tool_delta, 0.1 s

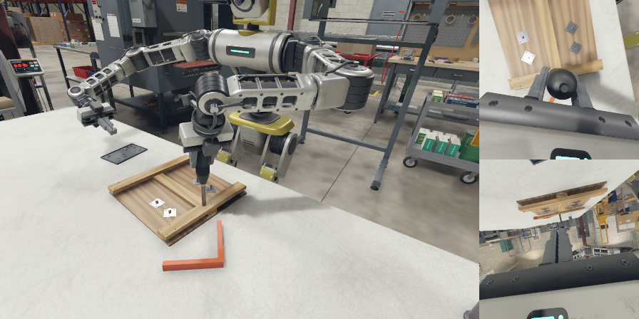R -438 354 821, 74 42 -52, 58 0 82, 2. L -83 310 548, -17 91 38, 91 0 42, 36. Base. Camera 481, 2 48 88, 100 -4 0

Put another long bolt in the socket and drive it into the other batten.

R500500500500500500499 L498503497502502501490 B500500500
